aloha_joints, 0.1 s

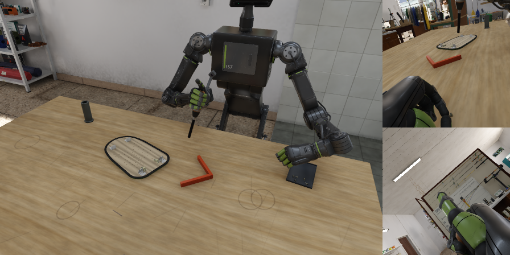R joints 25 23 -50 122 123 47 -32, 500 -14 293, 66 74 13, 64 -65 41, 0, tips 66 95 80, 21 32 67, 6 29 60, -11 27 59, -29 44 74. L joints 20 31 8 81 -94 101 136, 427 279 47, -26 -46 -85, -58 78 -24, 0, tips 18 -40 105, 19 -54 107, 7 -44 66, -10 -42 59, -22 -41 54. Torso joints 365. Base. Camera 1330 256 728, -78 -32 -54, -38 93 0
[0.350, 0.547, 0.144, 1.418, -1.633, 1.758, 2.374, 0.00, 0.018, -0.040, 0.105, 0.019, -0.054, 0.107, 0.007, -0.044, 0.066, -0.010, -0.042, 0.059, -0.022, -0.041, 0.054, 0.433, 0.403, -0.872, 2.131, 2.151, 0.826, -0.566, 0.00, 0.066, 0.095, 0.080, 0.021, 0.032, 0.067, 0.006, 0.029, 0.060, -0.011, 0.027, 0.059, -0.029, 0.044, 0.074, 0.365, 0.000, 0.000, 0.000]

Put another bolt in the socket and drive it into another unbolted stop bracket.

[0.475, 0.583, -0.111, 1.280, -1.387, 1.808, 2.293, 0.00, 0.018, -0.042, 0.105, 0.019, -0.052, 0.106, 0.007, -0.044, 0.067, -0.010, -0.042, 0.059, -0.021, -0.041, 0.053, 0.403, 0.310, -0.908, 2.202, 2.076, 0.888, -0.584, 0.00, 0.064, 0.095, 0.081, 0.021, 0.033, 0.063, 0.005, 0.032, 0.058, -0.012, 0.030, 0.055, -0.029, 0.044, 0.072, 0.366, 0.000, 0.000, 0.000]
